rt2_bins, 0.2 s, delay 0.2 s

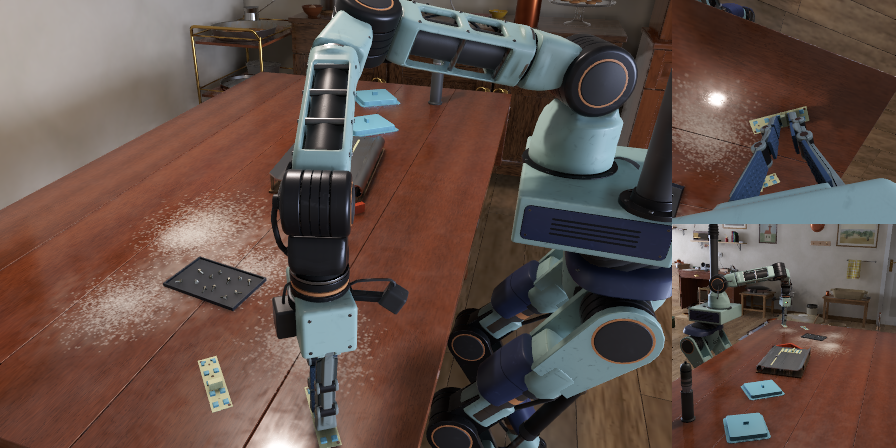R 287 486 26, 0 0 -100, -55 83 0, 18. Base. Camera 107 933 554, 30 -82 -49, -94 -34 0

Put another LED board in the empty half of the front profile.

0 128 128 128 128 128 128 255 128 128 128
